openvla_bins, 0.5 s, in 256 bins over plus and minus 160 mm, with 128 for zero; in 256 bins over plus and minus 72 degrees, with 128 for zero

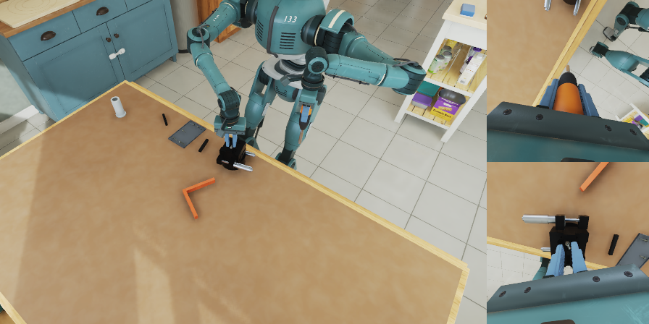R -47 -73 1212, 0 64 77, -99 -9 8, 15. L 212 -163 1075, 0 64 77, 30 -73 61, 35. Base. Camera 1019, 0 -64 -77

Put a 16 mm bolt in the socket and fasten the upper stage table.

128 135 134 128 128 128 35 128 128 128 128 128 128 60 128 128 128
